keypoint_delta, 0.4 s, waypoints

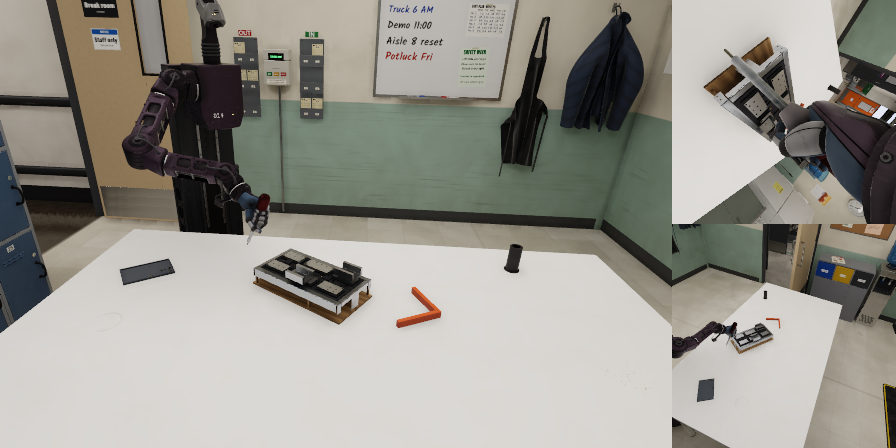R -212 495 1061, 20 44 -87, 82 41 39, 0, tips 30 53 86, 16 29 60, 5 27 60, -7 24 56, -18 24 55. Base. Camera 671, 1 41 91, 100 -2 0

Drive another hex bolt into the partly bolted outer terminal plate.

R557491505554471503552469508t499502499i500509485m500511490r498511490l500511482 B500500500
